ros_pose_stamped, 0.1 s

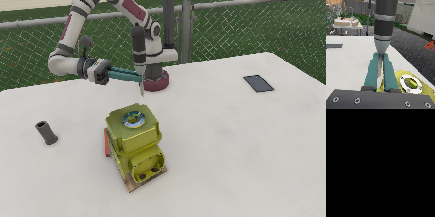R 391 -100 281, 37 92 -14, 93 -36 4, 9. Camera 866 -125 561, -74 15 -65, 22 97 -4
pose: {position: {x: 0.3912, y: -0.1005, z: 0.2806}, orientation: {x: -0.617, y: -0.437, z: -0.550, w: 0.356}}
gripper: {position: 0.0095}

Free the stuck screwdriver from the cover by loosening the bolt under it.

pose: {position: {x: 0.3919, y: -0.1011, z: 0.2766}, orientation: {x: -0.616, y: -0.436, z: -0.550, w: 0.356}}
gripper: {position: 0.0000}
